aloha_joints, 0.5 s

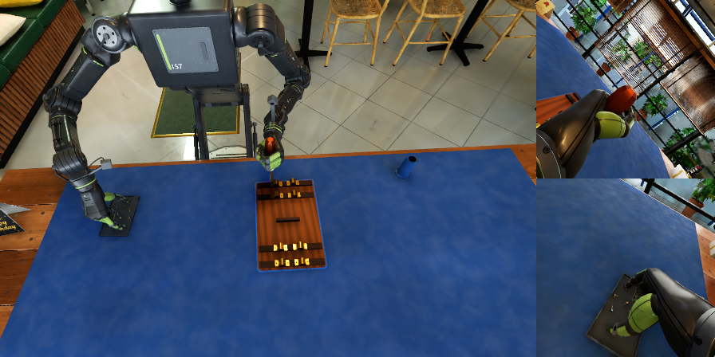R joints 21 52 -30 104 53 -64 33, 466 -267 25, -15 24 -96, 99 5 -14, 53, tips 15 1 125, 15 93 126, 6 44 74, -10 40 66, -21 39 59. L joints -25 27 -5 133 -38 -14 145, 416 188 200, 68 -73 3, -73 -68 -10, 0, tips 35 -63 103, 20 -37 69, 6 -36 69, -9 -32 65, -21 -30 62. Torso joints 391. Base. Camera 860 225 824, -53 0 -85, 4 100 -2
[-0.439, 0.475, -0.093, 2.324, -0.655, -0.251, 2.525, 0.00, 0.035, -0.063, 0.103, 0.020, -0.037, 0.069, 0.006, -0.036, 0.069, -0.009, -0.032, 0.065, -0.021, -0.030, 0.062, 0.373, 0.913, -0.519, 1.824, 0.924, -1.114, 0.570, 0.55, 0.015, 0.001, 0.125, 0.015, 0.093, 0.126, 0.006, 0.044, 0.074, -0.010, 0.040, 0.066, -0.021, 0.039, 0.059, 0.391, 0.000, 0.000, 0.000]

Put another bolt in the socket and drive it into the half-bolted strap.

[-0.438, 0.485, -0.096, 2.329, -0.646, -0.263, 2.518, 0.00, 0.035, -0.066, 0.102, 0.021, -0.047, 0.058, 0.005, -0.046, 0.058, -0.011, -0.043, 0.052, -0.022, -0.041, 0.046, 0.359, 0.911, -0.522, 1.860, 0.900, -1.122, 0.604, 0.52, 0.015, 0.004, 0.124, 0.015, 0.090, 0.125, 0.006, 0.044, 0.074, -0.010, 0.040, 0.066, -0.021, 0.039, 0.059, 0.390, 0.000, 0.000, 0.000]
